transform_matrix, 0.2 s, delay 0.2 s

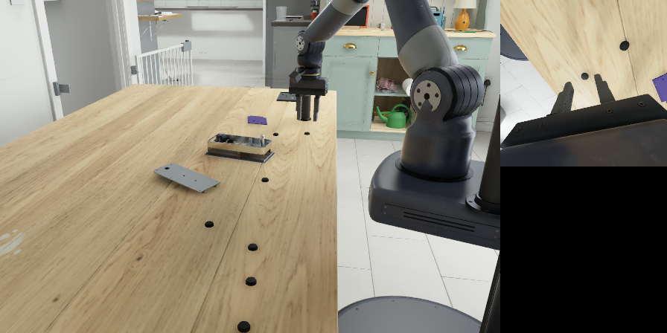R 459 -243 61, -1 0 -100, 99 16 -1, 40. Base. Camera -5 991 429, 44 -81 -38, -88 -47 0
matrix: -0.163 0.987 -0.005 0.459 0.987 0.163 -0.002 -0.243 -0.001 -0.006 -1.000 0.061; gripper: 0.040
base: 0.000 0.000 0.000

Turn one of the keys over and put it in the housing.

matrix: -0.119 0.993 0.002 0.462 0.993 0.119 -0.002 -0.244 -0.002 0.002 -1.000 0.044
